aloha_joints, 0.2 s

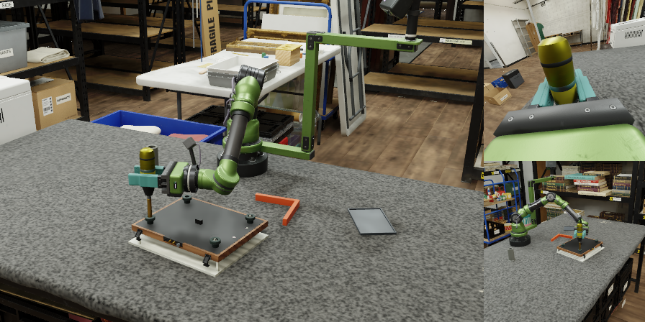R joints -32 57 -17 79 -109 99 -77, 553 -18 177, 35 -94 0, -94 -35 -1, 41. Camera 1615 794 731, -84 -41 -36, -44 90 1
[-0.554, 0.986, -0.290, 1.371, -1.898, 1.726, -1.343, 0.44]

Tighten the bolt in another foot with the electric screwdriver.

[-0.554, 0.992, -0.288, 1.373, -1.896, 1.727, -1.344, 0.34]
